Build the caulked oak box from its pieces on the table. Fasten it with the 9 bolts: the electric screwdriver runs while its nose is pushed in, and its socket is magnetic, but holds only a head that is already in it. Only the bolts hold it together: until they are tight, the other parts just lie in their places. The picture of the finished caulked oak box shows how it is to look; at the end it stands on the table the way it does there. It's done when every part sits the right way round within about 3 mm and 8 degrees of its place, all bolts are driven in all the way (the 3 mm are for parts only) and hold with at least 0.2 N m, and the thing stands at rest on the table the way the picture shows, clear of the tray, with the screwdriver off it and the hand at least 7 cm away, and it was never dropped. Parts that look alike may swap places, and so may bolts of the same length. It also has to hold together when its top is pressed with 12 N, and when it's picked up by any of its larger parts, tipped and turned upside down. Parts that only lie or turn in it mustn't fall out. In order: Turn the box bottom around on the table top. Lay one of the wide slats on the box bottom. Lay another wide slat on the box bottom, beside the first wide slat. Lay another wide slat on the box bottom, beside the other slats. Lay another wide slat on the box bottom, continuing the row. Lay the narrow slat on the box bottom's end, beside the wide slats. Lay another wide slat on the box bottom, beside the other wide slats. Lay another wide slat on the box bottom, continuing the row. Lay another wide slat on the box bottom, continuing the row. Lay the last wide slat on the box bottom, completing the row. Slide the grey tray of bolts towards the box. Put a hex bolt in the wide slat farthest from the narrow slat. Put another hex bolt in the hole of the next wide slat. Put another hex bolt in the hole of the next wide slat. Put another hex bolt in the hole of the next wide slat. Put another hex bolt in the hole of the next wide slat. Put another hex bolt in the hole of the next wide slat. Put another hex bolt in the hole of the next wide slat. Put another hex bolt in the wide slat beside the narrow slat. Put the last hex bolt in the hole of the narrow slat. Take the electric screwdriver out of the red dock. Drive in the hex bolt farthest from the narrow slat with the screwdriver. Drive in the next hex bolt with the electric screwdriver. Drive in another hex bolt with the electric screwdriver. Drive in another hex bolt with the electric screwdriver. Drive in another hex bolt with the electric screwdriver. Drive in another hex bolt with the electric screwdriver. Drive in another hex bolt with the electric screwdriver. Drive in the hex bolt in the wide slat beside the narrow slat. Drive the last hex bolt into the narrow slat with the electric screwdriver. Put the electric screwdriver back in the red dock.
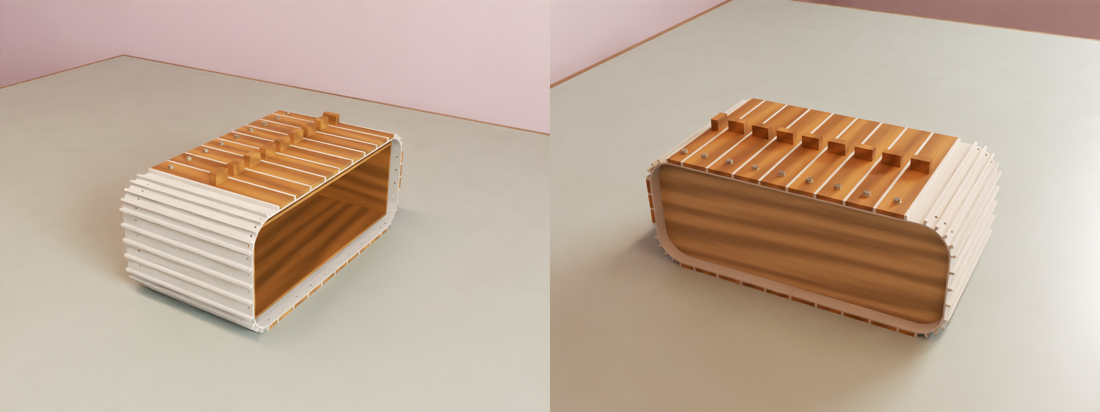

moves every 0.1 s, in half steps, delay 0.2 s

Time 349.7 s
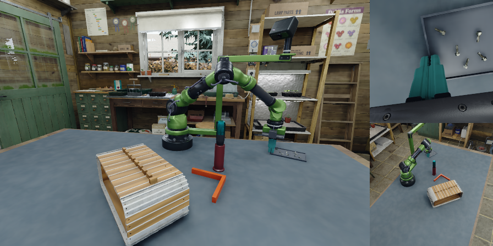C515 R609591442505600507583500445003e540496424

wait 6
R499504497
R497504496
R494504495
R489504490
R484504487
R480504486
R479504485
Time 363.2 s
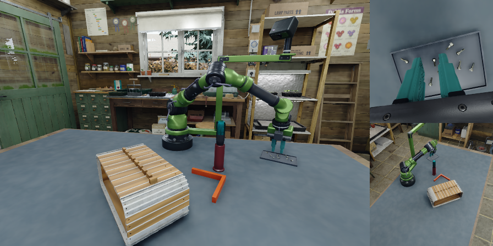C515 R611585431517596523581500441024e530499413

hold
hold
R500500500
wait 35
R500502500500500500489
R501502503499500502500
R503504504496500503500
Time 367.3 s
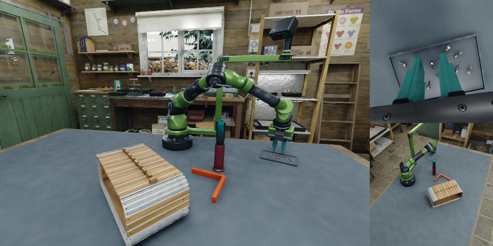C515 R611586431517596523581500441024e530499413

R504506505494500504500
R504510505493500505500
R504512505493502505500
R504512505493502505500
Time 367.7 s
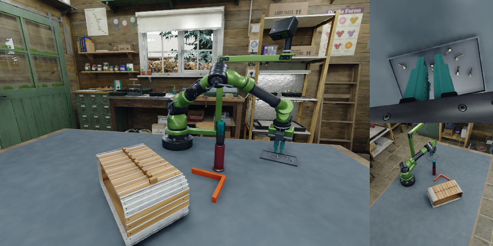C515 R612587432514597519581500441013e533499416

R502512501494500504500
R500510500
R499510502499500502500
R499510502
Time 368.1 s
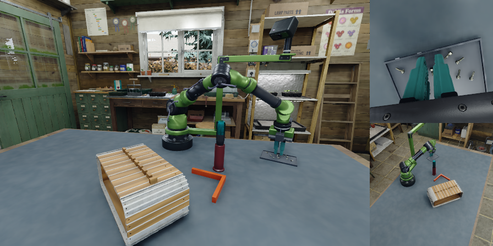C515 R612590432512598516580500440013e536500418

R500508500
R500506500
hold
R500506500500500500487
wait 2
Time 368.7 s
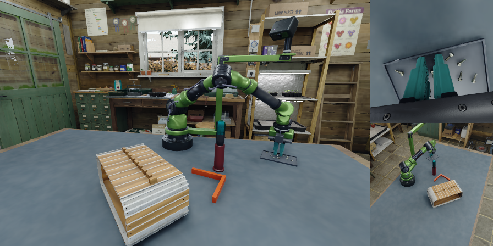C515 R612591433511598515580500440013e536500418

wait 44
R499504502
R499500502
R497492501
R495476502501496498500
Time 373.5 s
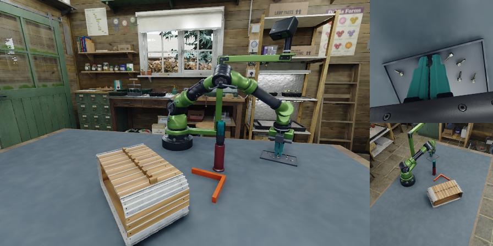C515 R612591433511598515580500440006e536500418

R488460501501490498500
R477446502502480501500
R465436502503470499500
R452436502504458497500e450470488
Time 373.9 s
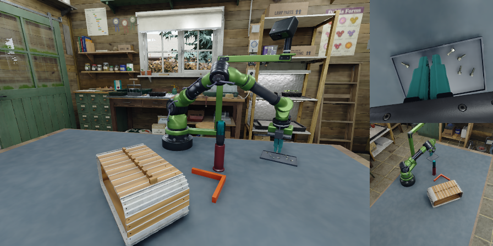C515 R609583433510598517585500447006e532495418

R438438502505448498500
R428442499506446501500
R422448498508448502500
R414452497511452501500e433476490
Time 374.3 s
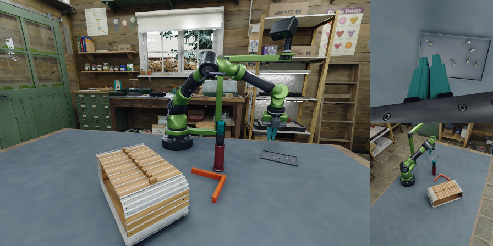C515 R596569433505597523598499481006e520488416

R407454493511454501500
R404458489510456503500
R403462488512458504500e431480503
R404464487512460504500
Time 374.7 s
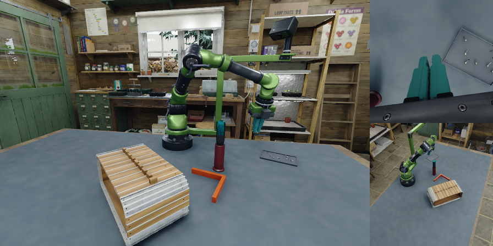C515 R576559432496595530599499516006e504482416

R404468482512462506500
R401472478512462508500e442490508
R397472477513464509500
R396470474515464510500
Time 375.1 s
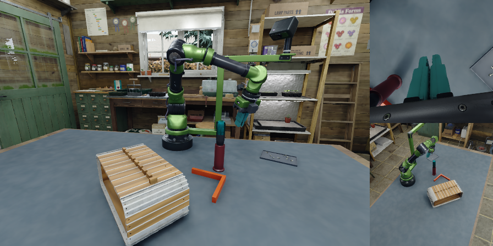C515 R555551428483592535590500544006e490478418

R397470472514466512500e453488521
R398474470513466514500
R401480465513466514500
R403488462514468516500
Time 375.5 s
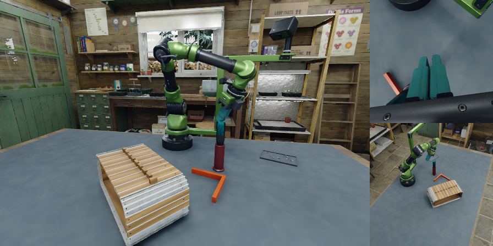C515 R532545422467587538575500566006e479476422

R404494460515470519500e488492514
R405500458514470521500
R405504458514470521500
R407504454512470524500
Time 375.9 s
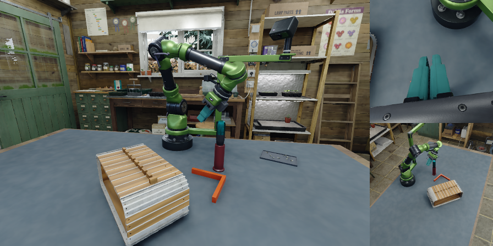C515 R511543413448577537557500582006e476473427

R411504450513472527500
R411508445514472530500
R408512446512472533500e514512478
R409518449512474538500
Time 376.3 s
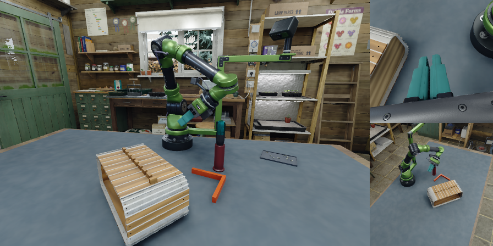C515 R491545403427561531539499592006e479472428

R410524452512476542500
R417526455511476548500
R427526458510478550500
R443524466508482547500
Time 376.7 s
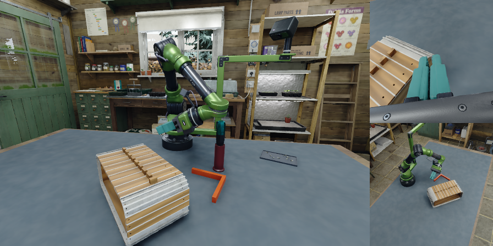C515 R471549393408532521522499598006e483478419

R458520476505486539500
R476514485502490526500e536526474
R488506492501494516500
hold
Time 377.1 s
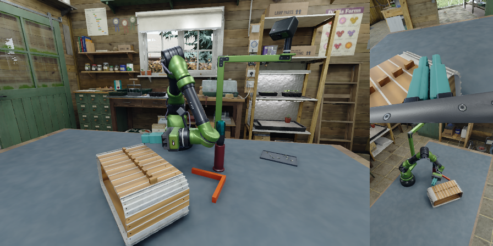C515 R462554387401503512512500599006e491485410

hold
hold
hold
hold
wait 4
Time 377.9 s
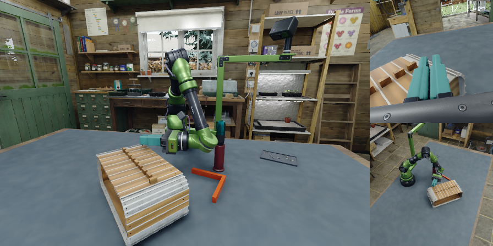C515 R461554387401500511511500599006e493486410

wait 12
R500502500501500503500
R498502499
R499504497501500503500e513504497
R500506500
R500506500
R500504500
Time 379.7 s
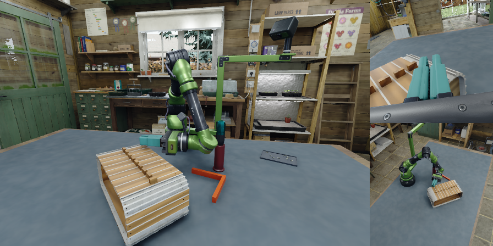C515 R461554387401498511511499599006e495487409

R500504500
R499502497
hold
R501500498
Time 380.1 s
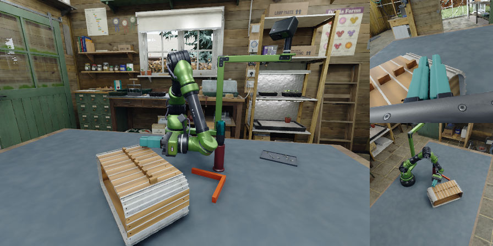C515 R461555387401498511511499599006e495488408

R503500499
R504500502
R503500504
R500500504
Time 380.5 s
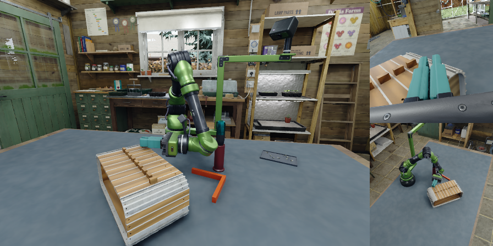C515 R461556387401498511511499599006e495488408

hold
R496500503
R497500501
R496500498
hold
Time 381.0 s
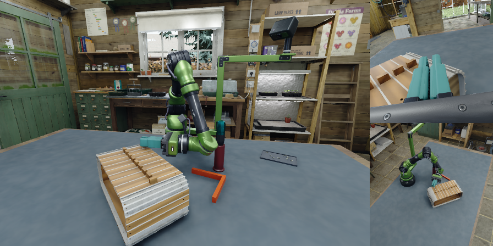C515 R461555387401498511511500599006e495488408

R501500498
hold
R502502501
hold
